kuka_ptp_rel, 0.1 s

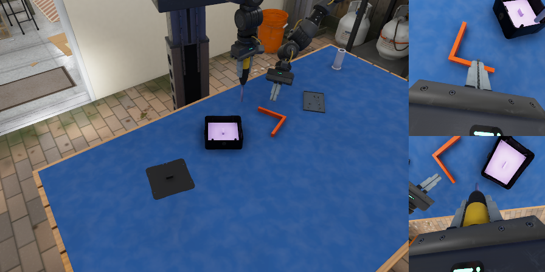R joints 98 -12 -111 91 -67 8 -7, 436 65 248, 0 0 -100, 34 -94 0, 36. L joints 53 55 -115 112 10 -25 -122, 431 221 76, 50 -50 -71, -73 -68 -4, 2. Torso joints 851. Base. Camera 1324 -397 873, -68 23 -70, 33 94 -2

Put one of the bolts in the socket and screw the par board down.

R: PTP_REL {A1 0.13, A2 0.05, A3 0.11, A4 0.12, A5 -0.07, A6 0.08, A7 0.06}
R: GRIP(0.2)
L: PTP_REL {A1 -3.44, A2 -2.87, A3 0.72, A4 -1.44, A5 6.78, A6 1.81, A7 -3.59}
L: GRIP(0.0)
SET_torso({t1 -1.2})
